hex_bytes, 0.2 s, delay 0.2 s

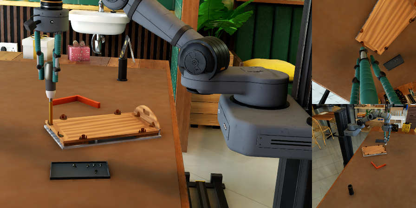R -297 347 1443, -2 100 3, 97 1 23, 37. Base. Camera 528, 2 28 96, 100 -6 0

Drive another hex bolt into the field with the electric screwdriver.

7FD7F67E68027FE7DAD88800800800
